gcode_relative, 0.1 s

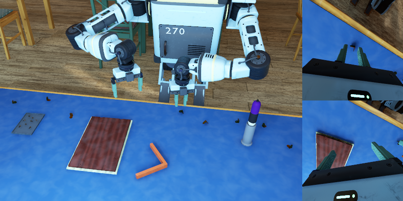R 400 -230 147, 0 0 -100, -57 82 0, 110. L 322 10 50, 0 0 -100, -30 96 0, 31. Base. Camera 1452 56 878, -80 -14 -59, -17 99 0

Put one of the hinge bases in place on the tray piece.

T2 G91 G1 X0.0 Y0.0 Z-2.0
